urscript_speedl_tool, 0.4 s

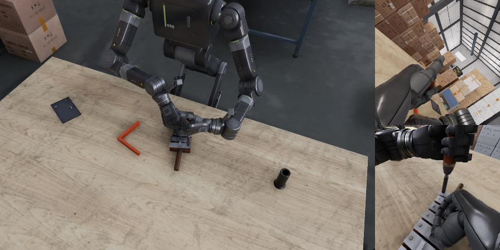R -7 1028 841, 50 86 6, 13 0 -99, 0, tips 18 39 106, 19 50 107, 6 45 65, -10 42 57, -22 41 52. L -30 865 782, -77 -18 61, 60 11 79, 0, tips 69 -94 79, 22 -33 69, 5 -29 61, -12 -28 58, -29 -50 72. Base. Camera 1083, 1 77 64, 100 -1 0

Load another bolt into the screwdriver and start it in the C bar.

speedl(in_tool([-0.004, -0.001, 0.006, 0.00, 0.00, 0.00]), a=5) # right
rq_move(255) # right
set_thumb([0.000, 0.000, 0.000]) # right
set_index([0.000, 0.000, 0.000]) # right
set_middle([0.000, 0.000, 0.000]) # right
set_ring([0.000, 0.000, 0.000]) # right
set_little([0.000, 0.000, 0.000]) # right
speedl(in_tool([-0.011, 0.003, -0.003, 0.00, 0.00, 0.00]), a=5) # left
rq_move(255) # left
set_thumb([0.000, 0.000, 0.000]) # left
set_index([0.000, 0.000, 0.000]) # left
set_middle([0.000, 0.000, 0.000]) # left
set_ring([0.000, 0.000, 0.000]) # left
set_little([0.000, 0.000, 0.000]) # left
set_base([0.000, 0.000, 0.000])
